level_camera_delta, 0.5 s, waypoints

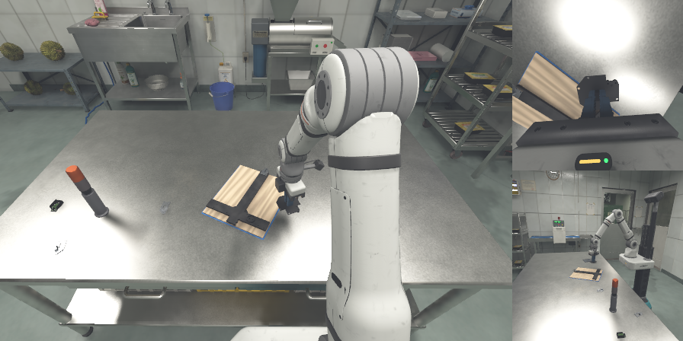R 110 640 532, 4 100 3, 32 2 -95, 7. Base. Head 0 43. Camera 731, 0 69 73, 100 0 0

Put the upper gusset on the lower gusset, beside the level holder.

R366512497499569505493 B500500500
